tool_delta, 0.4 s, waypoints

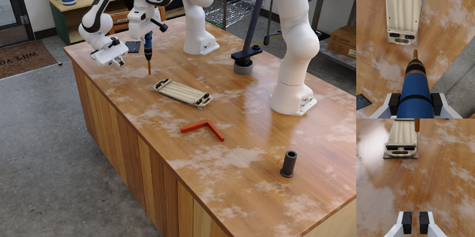R -311 828 1565, 69 51 -51, -59 0 -81, 10. L -152 644 1447, 1 100 -2, -49 -1 -87, 37. Camera 917, -1 60 80, 100 2 0

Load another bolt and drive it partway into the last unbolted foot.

R452460427530456473501 L529491532501501496463
